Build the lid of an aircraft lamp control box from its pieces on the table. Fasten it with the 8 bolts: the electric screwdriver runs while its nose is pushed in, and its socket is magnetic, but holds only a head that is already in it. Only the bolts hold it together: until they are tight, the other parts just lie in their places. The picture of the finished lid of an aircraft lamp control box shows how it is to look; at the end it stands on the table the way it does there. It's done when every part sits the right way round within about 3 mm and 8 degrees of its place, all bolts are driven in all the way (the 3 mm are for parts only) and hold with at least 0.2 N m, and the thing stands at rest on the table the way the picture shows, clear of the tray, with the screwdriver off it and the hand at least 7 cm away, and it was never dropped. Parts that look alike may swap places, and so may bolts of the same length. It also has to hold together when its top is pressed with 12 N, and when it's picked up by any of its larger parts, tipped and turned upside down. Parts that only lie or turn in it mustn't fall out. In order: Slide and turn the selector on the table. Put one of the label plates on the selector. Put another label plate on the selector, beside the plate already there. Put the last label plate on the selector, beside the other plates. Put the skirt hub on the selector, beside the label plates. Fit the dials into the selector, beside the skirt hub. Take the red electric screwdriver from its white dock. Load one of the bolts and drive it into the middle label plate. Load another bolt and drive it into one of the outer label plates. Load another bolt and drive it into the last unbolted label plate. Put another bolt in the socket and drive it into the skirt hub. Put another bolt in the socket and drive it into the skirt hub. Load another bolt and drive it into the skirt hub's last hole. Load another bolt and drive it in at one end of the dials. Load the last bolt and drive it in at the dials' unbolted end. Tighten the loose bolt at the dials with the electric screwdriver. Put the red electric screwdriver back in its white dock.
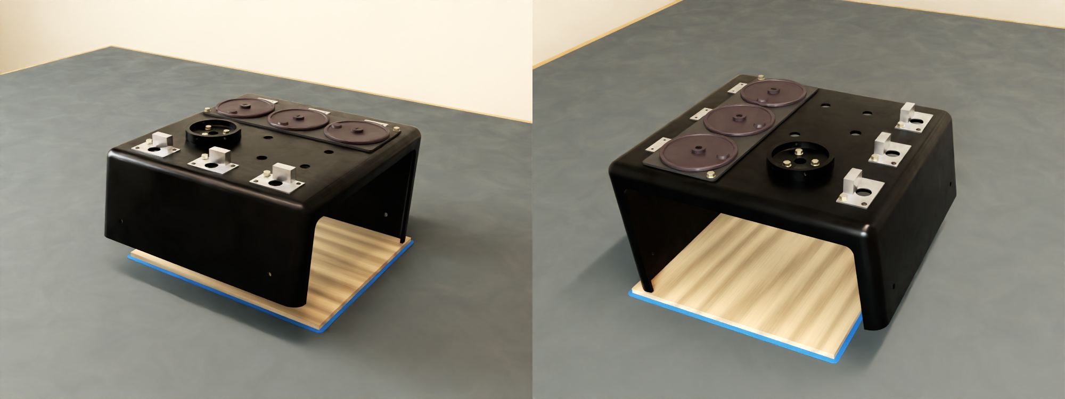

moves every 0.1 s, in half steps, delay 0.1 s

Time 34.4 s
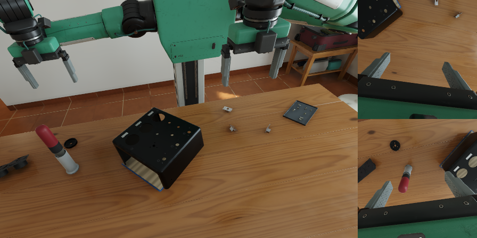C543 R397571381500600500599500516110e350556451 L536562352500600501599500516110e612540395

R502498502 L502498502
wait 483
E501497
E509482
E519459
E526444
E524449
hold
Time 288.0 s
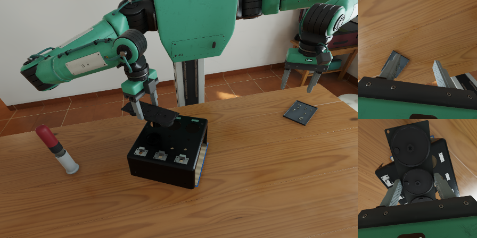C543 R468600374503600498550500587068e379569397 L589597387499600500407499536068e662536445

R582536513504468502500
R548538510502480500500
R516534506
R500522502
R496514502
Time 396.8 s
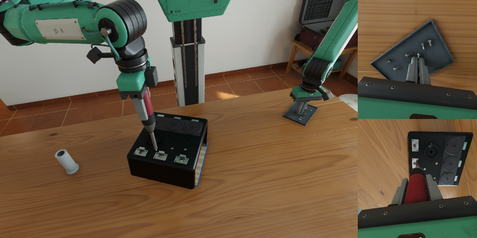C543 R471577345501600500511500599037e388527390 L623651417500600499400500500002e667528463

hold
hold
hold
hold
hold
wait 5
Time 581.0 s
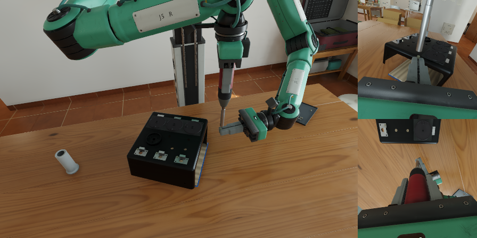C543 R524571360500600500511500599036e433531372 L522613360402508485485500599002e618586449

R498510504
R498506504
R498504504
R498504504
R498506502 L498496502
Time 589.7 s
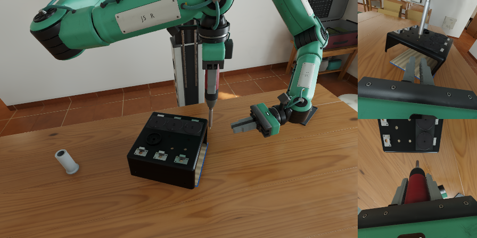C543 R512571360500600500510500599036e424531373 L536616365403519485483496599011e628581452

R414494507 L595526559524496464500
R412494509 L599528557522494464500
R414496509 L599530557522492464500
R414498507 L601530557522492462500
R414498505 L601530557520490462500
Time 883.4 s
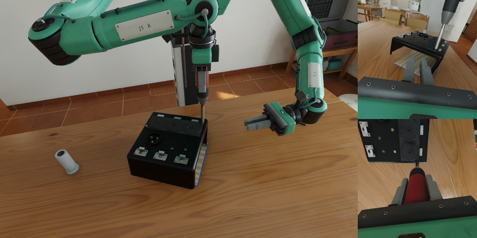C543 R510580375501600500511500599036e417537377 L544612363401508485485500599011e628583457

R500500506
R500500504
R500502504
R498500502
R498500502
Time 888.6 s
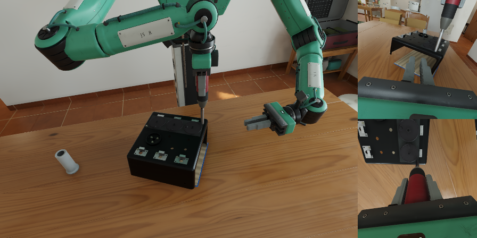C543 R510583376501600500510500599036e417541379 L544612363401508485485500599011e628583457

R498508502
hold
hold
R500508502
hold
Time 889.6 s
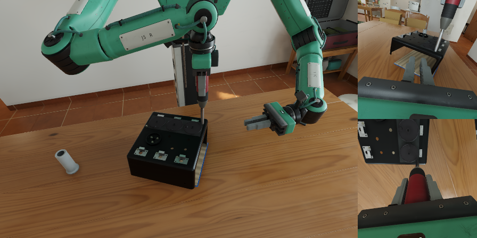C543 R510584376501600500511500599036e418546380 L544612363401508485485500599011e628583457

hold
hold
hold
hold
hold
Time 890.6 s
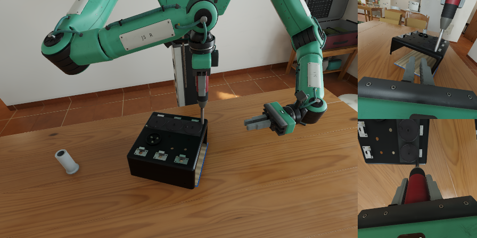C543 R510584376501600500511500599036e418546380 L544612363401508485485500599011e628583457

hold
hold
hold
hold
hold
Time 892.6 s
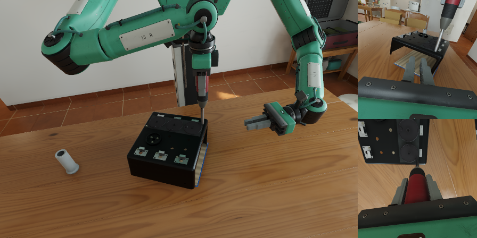C543 R510584376501600500511500599036e418546380 L544612363401508485485500599011e628583457

hold
R498504502
R498498502e498492498
R498484502e496474490
R498468504e498464486
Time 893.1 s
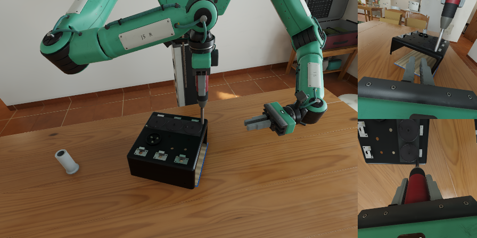C543 R510583376501600500511500599036e418545380 L544612363401508485485500599011e628583457

R482456504
R456450504e458462502
R426466503e424448513
R406486503
R394496503
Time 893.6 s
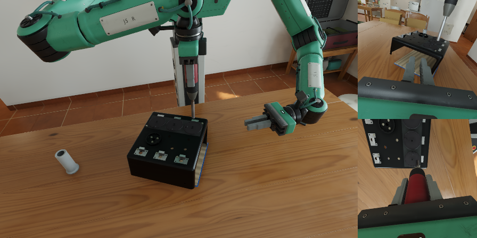C543 R499575376501600499511500599036e409535380 L544612363401508485485500599011e628583457

R394498505e399480555 L498500502
R396496505
R398498505
R402498503
R410498503
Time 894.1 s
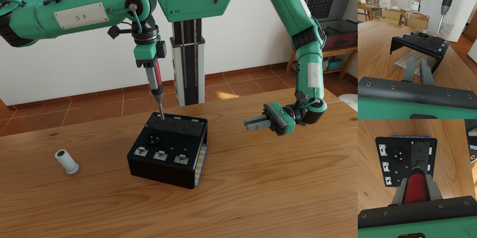C543 R472575377501600500510500599036e383529395 L544612363401508485485500599011e628583457

R432496503
R456496504
R478496502
hold
hold
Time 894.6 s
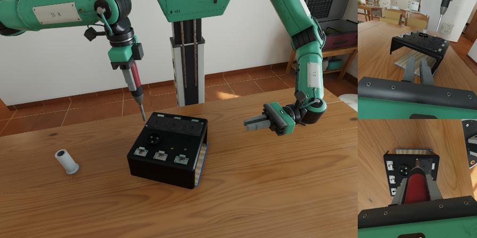C543 R459575377501600500510500599036e370525407 L544612363401508485485500599011e628583457

hold
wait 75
R502498504
R502502504
R502508502
R502514500
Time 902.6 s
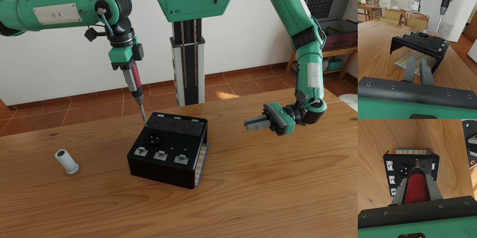C543 R459576377501600500511500599036e370525407 L544612363401508485485500599011e628583457

R502518500
R502518502
R502514502
R502510502
R500506502
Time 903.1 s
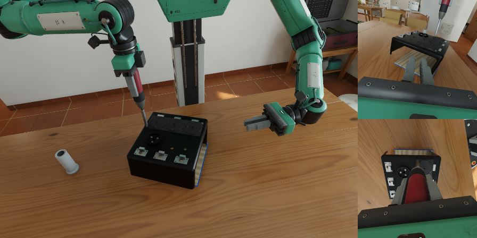C543 R459581377501600500511500599036e371527407 L544612363401508485485500599011e628583457

R500506502
R500508502
R500508502
R500508502
R500508502
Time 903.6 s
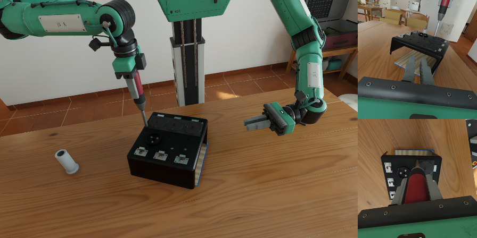C543 R459582377501600499510500599036e371527407 L544612363401508485485500599011e628583457

hold
hold
hold
hold
hold
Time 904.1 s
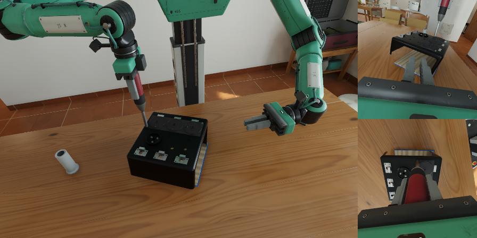C543 R459583376501600500511500599036e371528408 L544612363401508485485500599011e628583457

hold
hold
hold
hold
R500504502
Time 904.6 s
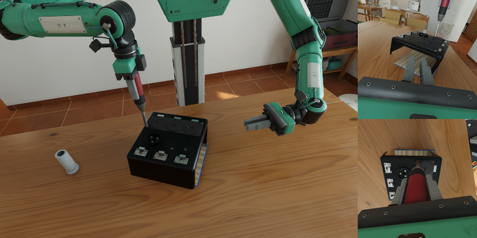C543 R459583376501600500511500599036e371528408 L544612363401508485485500599011e628583457

R500506502
hold
R500506502
R500506502
hold
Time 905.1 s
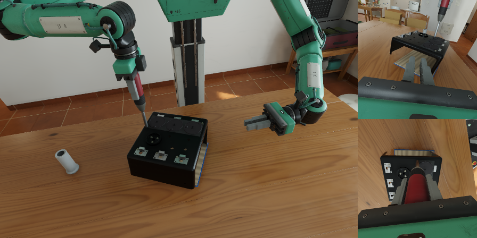C543 R459583376501600500511500599036e371528408 L544612363401508485485500599011e628583457

R500506502
hold
R500508502
hold
hold
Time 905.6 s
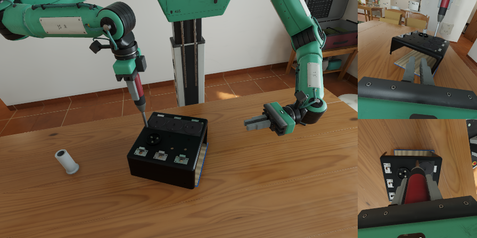C543 R459583376501600500510500599036e371528408 L544612363401508485485500599011e628583457

hold
hold
hold
Re504526508
hold
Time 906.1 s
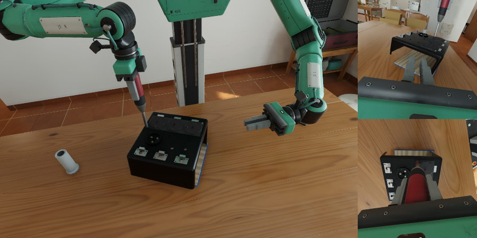C543 R459583376501600500510500599036e371528408 L544612363401508485485500599011e628583457

hold
hold
hold
hold
hold
hold
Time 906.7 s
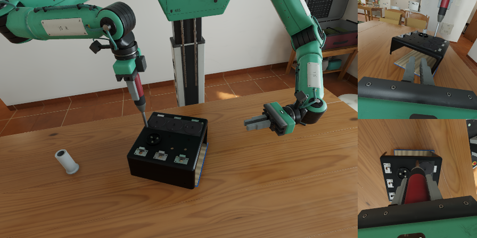C543 R459583376501600500510500599036e371531409 L544612363401508485485500599011e627583456

hold
hold
hold
hold
hold
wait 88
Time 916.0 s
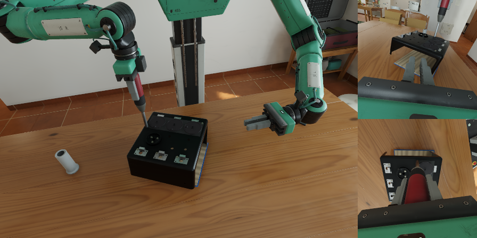C543 R459583376501600500511500599036e371531409 L544612363401508485485500599011e627583456

hold
hold
hold
hold
hold
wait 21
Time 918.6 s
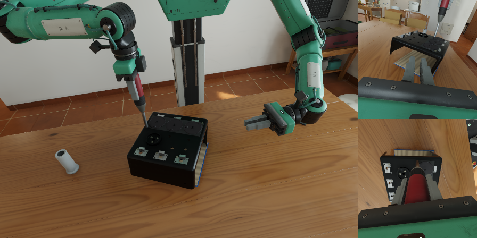C543 R459583376501600500511500599036e371531409 L544612363401508485485500599011e627583456

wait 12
R500506504
R500500504
R500492502
R500476502
R494460502
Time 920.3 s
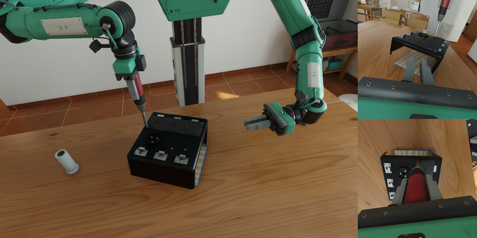C543 R459583376501600500511500599036e371531409 L544612363401508485485500599011e627583456

R468458496
R434472487
R410490481
R398504479
R398512477
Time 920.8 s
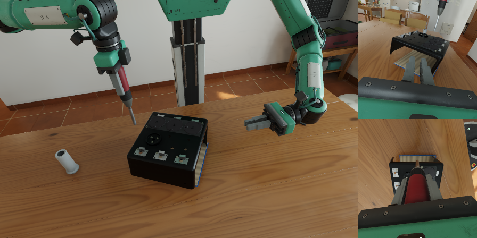C543 R447576374501600500511500599036e364524417 L544612363401508485485500599011e628583457

R398512477
R398510477
R392510477
R392508477
R394506477
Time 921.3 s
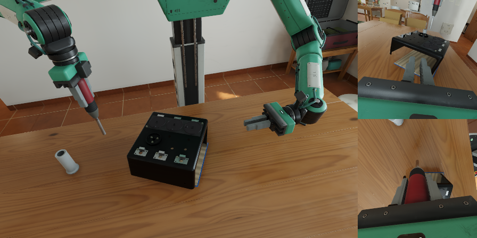C543 R420580367501600500510500599036e355515434 L544612363401508485485500599011e627583457

R394506477
R394510479
R402508481
R412504483
R436502487
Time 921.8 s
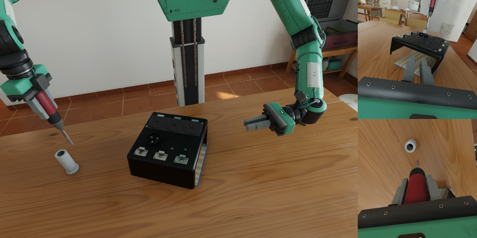C543 R392584361501600500510500599036e352509443 L544612363401508485485500599011e627583457

R460500492
R482498498
hold
hold
hold
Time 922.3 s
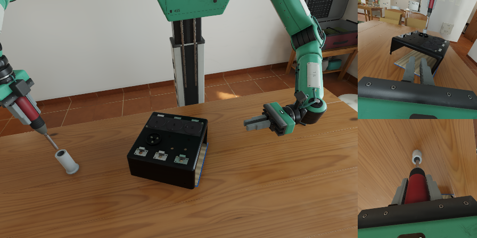C543 R382585358501600500510500599036e351508444 L544612363401508485485500599011e627583457

hold
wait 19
R502500502
R502506502
R502520500
R502532500
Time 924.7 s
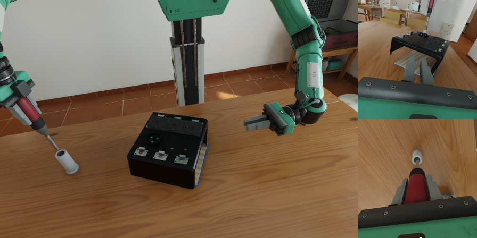C543 R382586358501600500511500599036e351508444 L544612363401508485485500599011e627583457

R502548500
R500558502
R500564502
R500564504
R500550504
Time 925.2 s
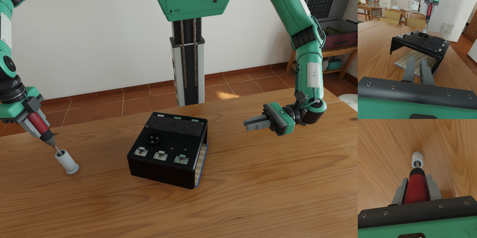C543 R382600358501600500510500599036e352513440 L544612363401508485485500599011e627583457

R504534502
R502518502
R502510504
hold
hold
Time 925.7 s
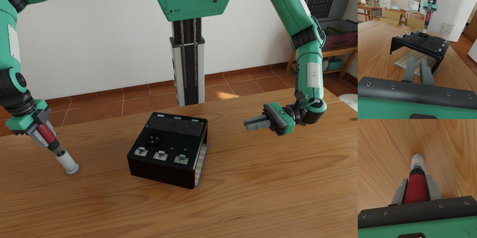C543 R381610358501600500511500599036e353516438 L544612363401508485485500599011e627583457

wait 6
R502496502
R502498502
R504500502
R504500502
R502502502
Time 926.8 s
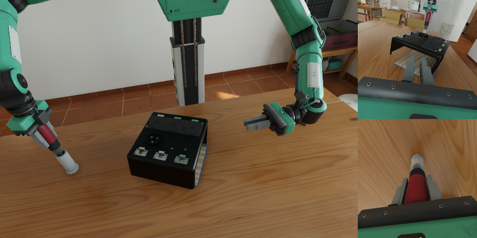C543 R382611358501600500511500599036e353517438 L544612363401508485485500599011e627583457

R500504502
R500504502
R502504502
R502504504
R502502504
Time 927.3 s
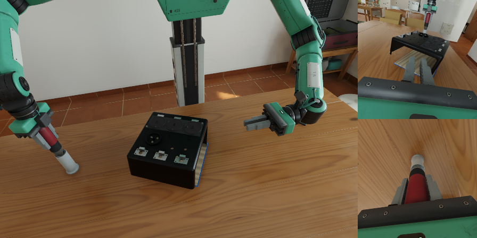C543 R382613358501600500510500599036e354518437 L544612363401508485485500599011e627583457

R502500502
hold
hold
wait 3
R500498504500500500526
hold
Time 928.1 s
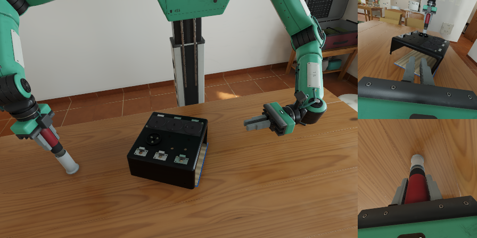C543 R382614358501600500511500599036e354518437 L544612363401508485485500599011e627583457

hold
hold
R504494502
R504482502
R502466502
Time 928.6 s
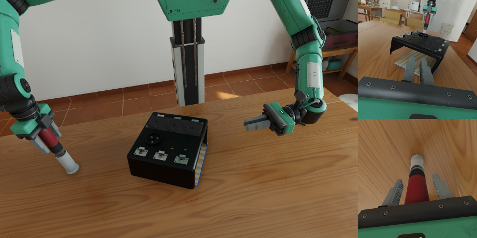C543 R382614358501600500511500599062e354518437 L544612363401508485485500599011e627583457

R498448502
R498434500
R500428502
R500428502
R502430504
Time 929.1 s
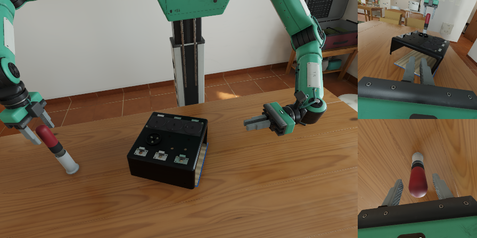C543 R381601358501600499511500599062e352513440 L544612363401508485485500599011e627583457

R502432502
R504448502
R502464502
R502482502
hold
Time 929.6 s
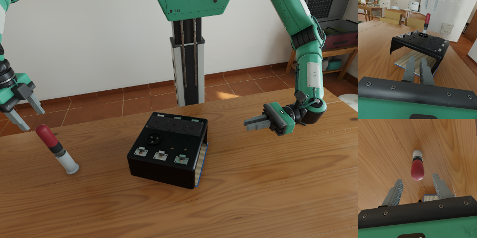C543 R382587358501600500511500599062e351509443 L544612363401508485485500599011e627583457

R502498502
hold
hold
hold
hold
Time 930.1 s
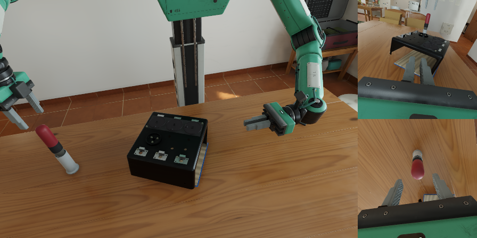C543 R382586358501600500511500599062e351509444 L544612363401508485485500599011e627583456

hold
hold
hold
hold
hold
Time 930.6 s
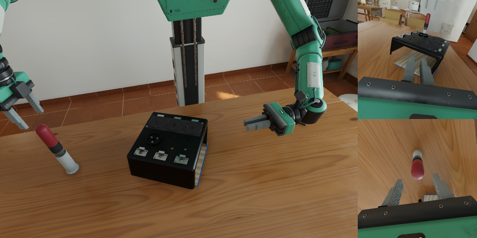C543 R382586358501600500511500599062e351509444 L544612363401508485485500599011e627583457

done
